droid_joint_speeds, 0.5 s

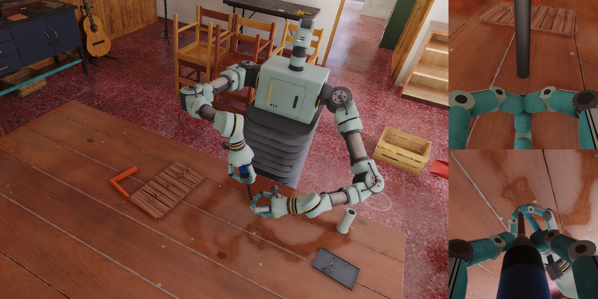R joints 91 17 -80 83 -111 103 88, 522 16 211, -9 32 -94, -57 76 31, 21, tips 0 -19 146, 16 8 146, -18 8 146. L joints 43 41 -57 95 -84 51 -134, 516 55 68, 16 -90 -41, -82 -35 46, 0, tips 0 8 132, 6 -4 131, -7 -4 132. Torso joints 314. Base. Camera 1289 244 997, -71 -30 -64, -45 89 8

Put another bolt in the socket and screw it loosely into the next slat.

[-0.06, -0.01, -0.02, 0.01, -0.03, -0.06, 0.02, 0.96, 0.000, 0.000, 0.000, 0.000, 0.000, 0.000, 0.000, 0.000, 0.000, 0.00, 0.00, 0.00, 0.00, 0.00, 0.00, 0.00, 1.00, 0.000, 0.000, 0.000, 0.000, 0.000, 0.000, 0.000, 0.000, 0.000, 0.000, 0.000, 0.000, 0.000]
